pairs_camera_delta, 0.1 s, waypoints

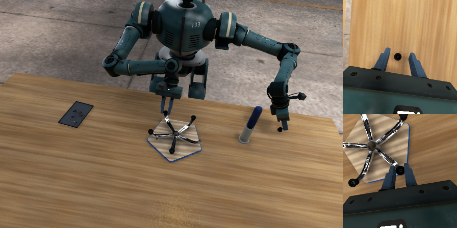R -26 -12 1021, -17 93 32, -97 -21 11, 21. L 526 44 1042, 42 70 57, -25 70 -67, 46. Base. Camera 808, 6 -68 -73

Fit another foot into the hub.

R: position x=+0 y=+4 z=+3 rotation rx=+1.0 ry=-0.4 rz=-0.5 grip=+14 | L: position x=+0 y=+1 z=+0 rotation rx=-0.1 ry=-0.2 rz=+0.2 | base forward=+0 left=-1 turn_left=+0.0
